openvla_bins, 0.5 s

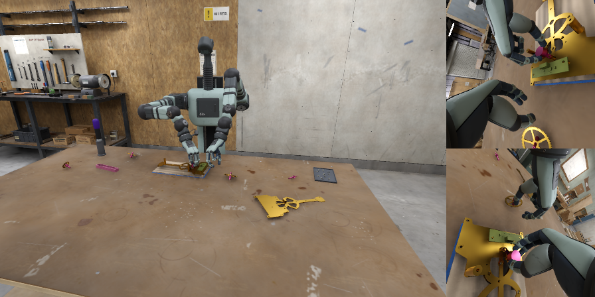R -145 74 1204, -1 93 36, 57 30 -76, 16, tips 13 24 104, 20 52 106, 5 54 105, -9 37 47. L -36 74 1155, 22 97 11, 78 -24 58, 28, tips 13 -19 104, 20 -59 106, 5 -60 105, -8 -34 55. Base. Camera 526, 0 -94 -34

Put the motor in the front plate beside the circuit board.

129 127 128 126 125 127 3 128 128 128 128 128 128 128 128 128 128 128 128 128 128 128 128 128 128 89 128 128 128 128 128 128 128 128 128 128 128 128 128 128 128
